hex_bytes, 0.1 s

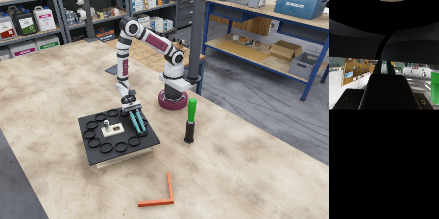R -99 709 771, 40 43 -80, 89 -1 45, 12. Camera 810, 0 61 79, 100 -1 0

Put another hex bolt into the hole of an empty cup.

8057FF802800800800D8B
